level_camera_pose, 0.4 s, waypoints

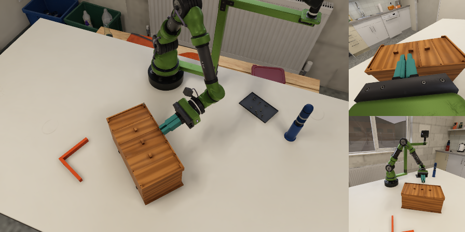R -28 829 530, -81 26 -53, -55 0 84, 6. Camera 1014, 1 82 58, 100 -1 0
R493707383419526447445500584006

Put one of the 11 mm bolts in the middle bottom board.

R490708387419526447445500584000
